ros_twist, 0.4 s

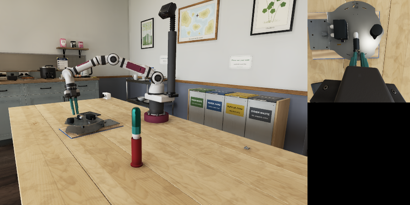R 490 -167 89, -2 28 -96, 100 -3 -3, 10. Camera 809 1027 377, -60 -78 -19, -80 61 1

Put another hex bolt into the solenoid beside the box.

twist: {linear: {x: -0.033, y: -0.048, z: 0.016}, angular: {x: -0.06, y: 0.26, z: -1.18}}
gripper: {position: 0.015}
